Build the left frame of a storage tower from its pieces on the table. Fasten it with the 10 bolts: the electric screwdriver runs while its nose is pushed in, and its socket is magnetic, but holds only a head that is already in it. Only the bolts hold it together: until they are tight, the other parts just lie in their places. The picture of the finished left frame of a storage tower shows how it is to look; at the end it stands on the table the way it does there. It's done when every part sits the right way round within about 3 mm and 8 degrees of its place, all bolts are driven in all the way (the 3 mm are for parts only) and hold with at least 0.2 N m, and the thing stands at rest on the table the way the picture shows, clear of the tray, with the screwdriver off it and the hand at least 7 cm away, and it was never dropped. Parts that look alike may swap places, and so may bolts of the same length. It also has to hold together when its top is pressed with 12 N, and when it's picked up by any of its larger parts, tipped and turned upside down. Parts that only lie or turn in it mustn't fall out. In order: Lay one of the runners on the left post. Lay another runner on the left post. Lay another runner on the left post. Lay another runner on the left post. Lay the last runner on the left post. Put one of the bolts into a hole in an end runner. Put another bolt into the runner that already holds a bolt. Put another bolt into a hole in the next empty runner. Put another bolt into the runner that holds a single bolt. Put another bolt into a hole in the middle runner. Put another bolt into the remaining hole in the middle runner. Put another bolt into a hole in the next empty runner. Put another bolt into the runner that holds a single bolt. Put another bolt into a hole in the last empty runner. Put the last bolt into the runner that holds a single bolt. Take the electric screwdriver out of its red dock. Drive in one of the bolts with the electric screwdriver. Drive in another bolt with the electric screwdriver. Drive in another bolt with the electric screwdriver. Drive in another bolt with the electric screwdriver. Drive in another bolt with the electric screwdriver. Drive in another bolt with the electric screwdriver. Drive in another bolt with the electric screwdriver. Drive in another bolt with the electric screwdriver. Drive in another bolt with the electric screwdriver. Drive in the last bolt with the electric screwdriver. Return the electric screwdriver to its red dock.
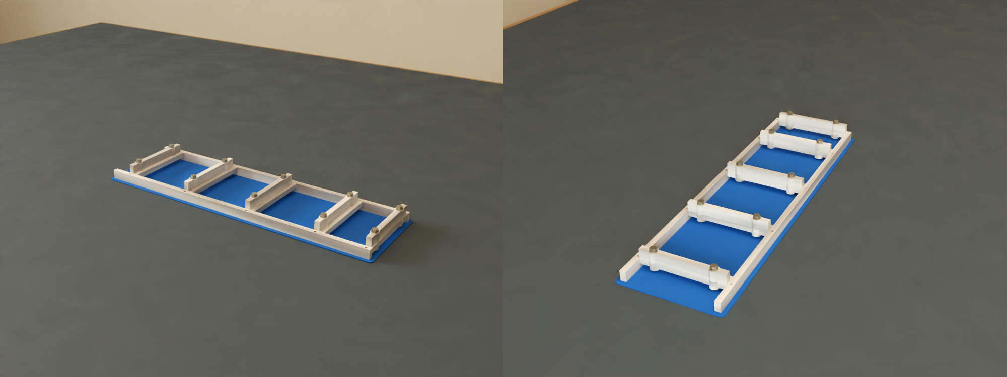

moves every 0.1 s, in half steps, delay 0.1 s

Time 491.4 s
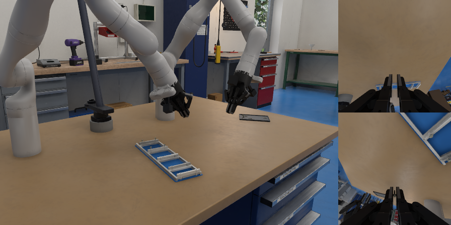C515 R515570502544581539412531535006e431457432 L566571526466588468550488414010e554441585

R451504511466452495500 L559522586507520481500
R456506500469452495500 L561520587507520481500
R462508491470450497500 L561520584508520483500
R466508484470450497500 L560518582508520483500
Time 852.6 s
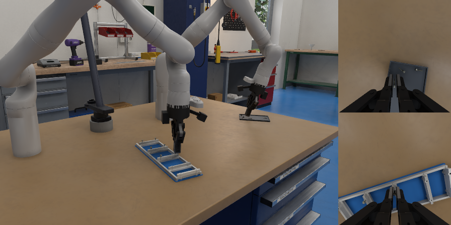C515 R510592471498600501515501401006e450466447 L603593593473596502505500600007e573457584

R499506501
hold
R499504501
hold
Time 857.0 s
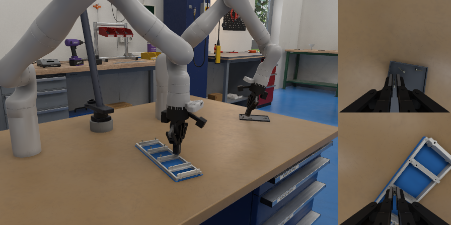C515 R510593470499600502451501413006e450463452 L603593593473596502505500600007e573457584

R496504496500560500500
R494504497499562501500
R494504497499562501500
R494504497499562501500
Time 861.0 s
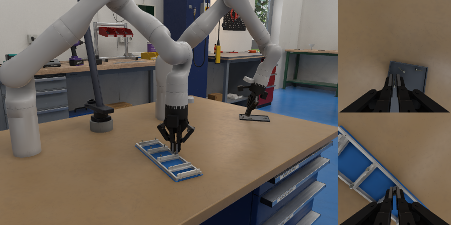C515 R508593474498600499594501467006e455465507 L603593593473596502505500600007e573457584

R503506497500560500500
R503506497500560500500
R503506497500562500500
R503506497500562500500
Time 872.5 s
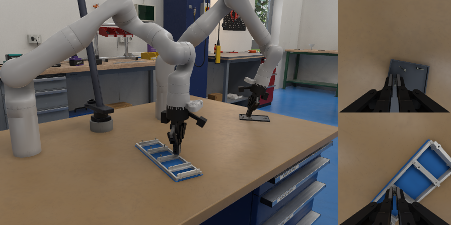C515 R510593470499600502464501407006e460478520 L604594593473596501505500600007e574458584

L503508500
L501508499
L500508500
L500508500
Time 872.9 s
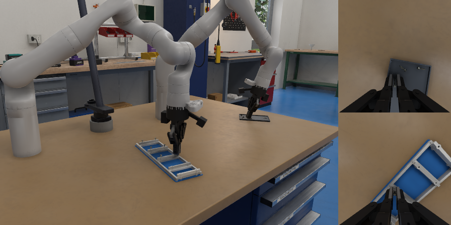C515 R510593470499600502464501407006e460478520 L604596593473596501504500600007e575459584

L500508500
R500500500 L500500500
hold
hold
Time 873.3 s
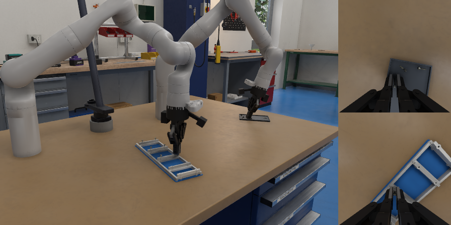C515 R510593470499600501464501407006e460478520 L604596593473596501505500600007e576460584

hold
hold
hold
L500500500500500500493
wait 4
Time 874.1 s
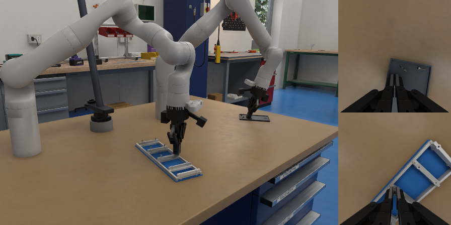C515 R510593470499600501464501407006e460478520 L604596593473596501505500600002e576459584

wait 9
L500500503
L500498506
L499498510
L500500511
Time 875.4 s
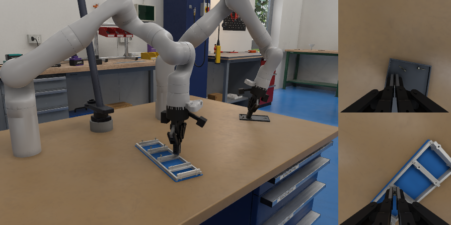C515 R510593470499600501464501407006e460478520 L604596593473596501505500600002e576459584

L500502508
hold
L500500500500500500514
L500500500501500499503
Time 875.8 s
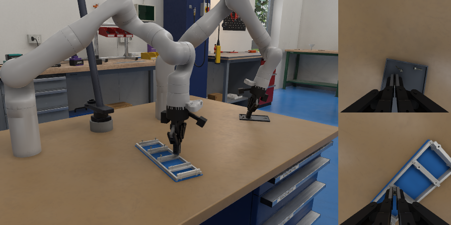C515 R510593470499600501464501407006e460478520 L604596595473596501504500600002e576459585

L500500500501500496500
L497500500500500489500
L493498499499500480500
L493496499499500472500e455456493
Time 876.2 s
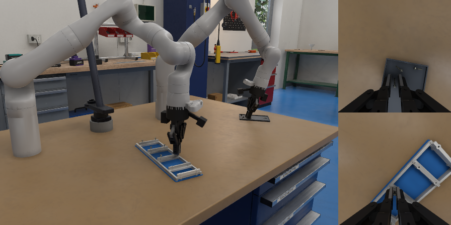C515 R510593470499600501464501407006e460478520 L604596595477597501505500600007e574458585

L491494497499500469500
L493494502499500475500
L494496500499500480500
hold
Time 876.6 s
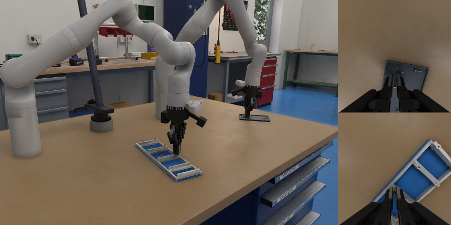C515 R510593470499600501464501407006e460478520 L602596595494600501504499600008e565449585

hold
hold
hold
hold
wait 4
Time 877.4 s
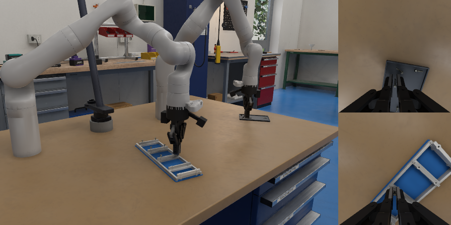C515 R510593470499600501464501407006e460478520 L602595595501600501504499600008e563448586

hold
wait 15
L503500500
L506500503500498500500
L506502503500496500500
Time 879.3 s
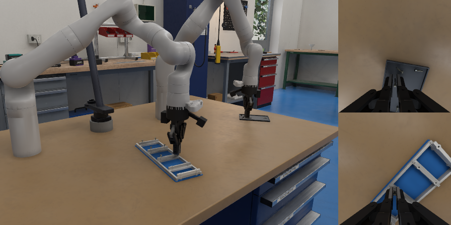C515 R510593470499600501464501407006e460478520 L602595595501600501504499600008e563448586

L504504501
L501506499
L501508499
L500508500
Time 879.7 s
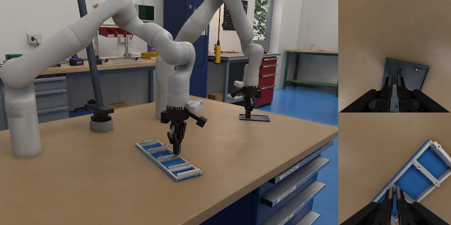C515 R510593470499600501464501407006e460478520 L603596595501600501502499600008e564448586

L500508500
L500508500
L500500500
hold
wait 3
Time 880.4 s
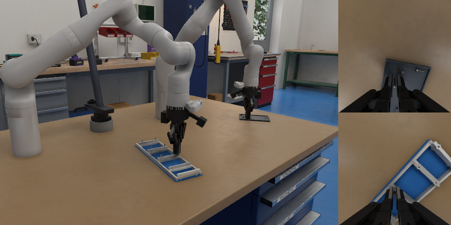C515 R510593470499600501464501407006e460478520 L603597595501600501503499600008e565449586

hold
L500500500500500500495
hold
hold
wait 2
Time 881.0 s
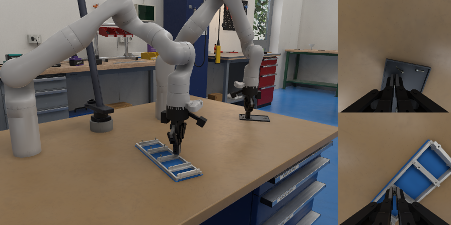C515 R510593470499600501464501407006e460478520 L603597595501600501503499600002e565449586

hold
hold
hold
hold
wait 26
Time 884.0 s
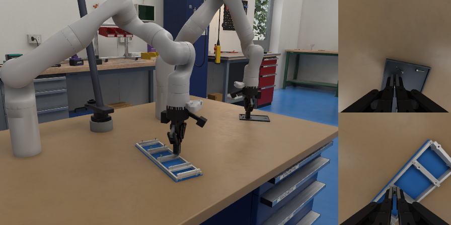C515 R510593470499600501464501407006e460478520 L603597595501600501503499600002e565449586

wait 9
R500500500500500500514
R500500500500500500508
hold
hold
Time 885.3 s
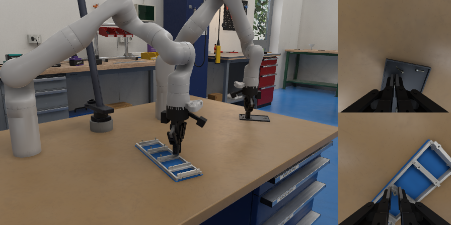C515 R510593470499600501464501407021e460478520 L603597595501600501503499600002e565449586

hold
hold
hold
R500496500 L500494500
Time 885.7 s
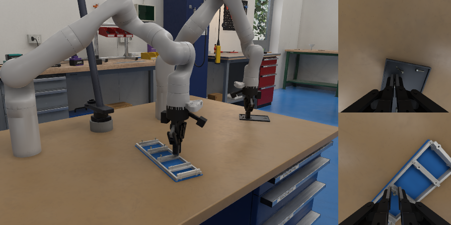C515 R510593470499600501464501407014e460478520 L603597595501600501503499600002e565449586

R500492500 L499488501
R503484500500498500500 L496478499500502500500
R503482500501494499500 L490472493499506501500
R504478501501488499500 L483462486497512503500
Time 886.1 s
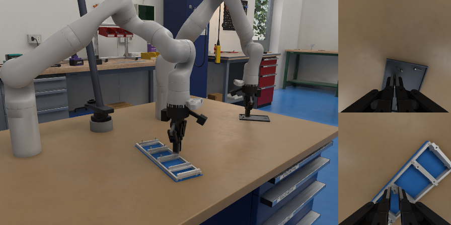C515 R510591470499600502465501406014e459477520 L602594595501600500504500600002e563447586

R503478503503480497500 L472456477496520504500
R506476505504470496500 L461448469495528506500
R507478504503464494500 L451442462492534506500
R507484507504456493500e483460465 L438442458490542507500
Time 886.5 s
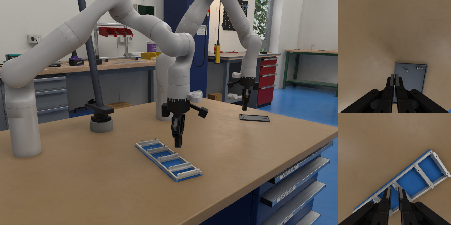C515 R511586471501600504482504402014e457472518 L596583589498600497520503598002e554441587

R510486510504448490500e478448444 L429446453487548507500
R510488504504444490500e475442427 L428450446486550506500
R512488511502444489500e475444419 L429454441485550508500
R512488508502444486500e473450415 L434460435485552508500
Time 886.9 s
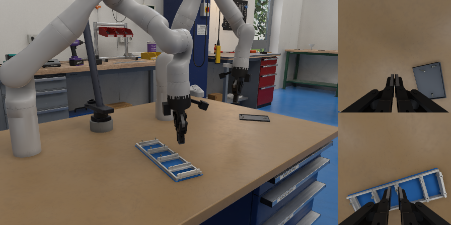C515 R513583473506600508521507402014e453462507 L581572578491599491553513584002e540433590

R512488508502444486500e473458415 L439464434482552505500
R510488504500444486500e475466413 L443472430479552505500
R510488510500444486500e476472414 L445480427477554504500
R510488510499444483500e475478416 L448488424477554504500
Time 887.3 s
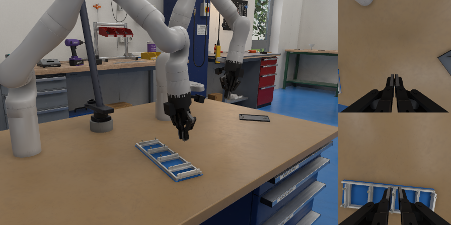C515 R516581475512599512560503420014e448453489 L568565564483597483580524555002e531430592

R510490510499446483500e478484419 L452492425476552502500
R510490510498446482500 L454494424475552501500
R510488510498446482500 L457494421473550499500
R509490508497448483500 L464496419474548498500
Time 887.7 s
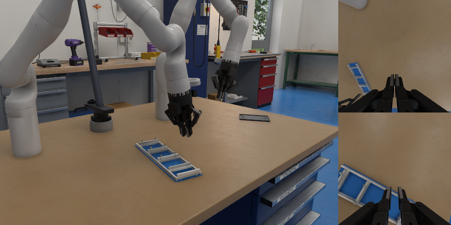C515 R518578477518597517587492451014e443450473 L557563548474594476594530516002e531430592

R510490507495450482500 L466502419473548497500
R510490510495450482500 L469506416472548498500
R510490507494450480500 L473512415470548497500
R509490508494448480500 L479518409469546495500
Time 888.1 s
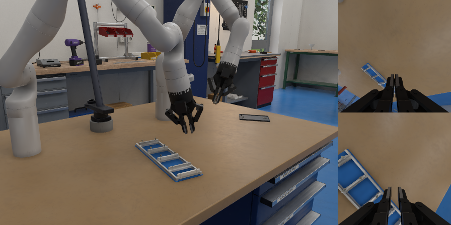C515 R520576479523595521597479487014e440449465 L550563530466589469593527476002e538432590

R512490508494448478500 L481524403467546494500
R512490508492448476500 L487524406469544492500
R510490507489448476500e486506451 L492522413470540491500
R509488508489448476500 L493520425474532492500
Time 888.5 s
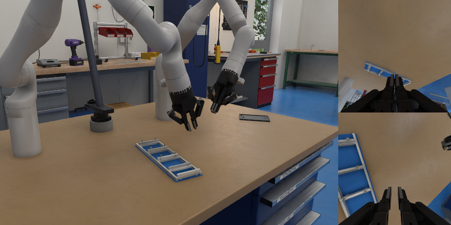C515 R521574481530592526589464526014e438450457 L546568511459583463580513441002e553441586

R510488507491448475500 L494516439479524494500
R512490508489450473500 L496512455483518495500
R511490505488450475500 L496508469489512498500
R512490508488450475500 L499504483493506499500
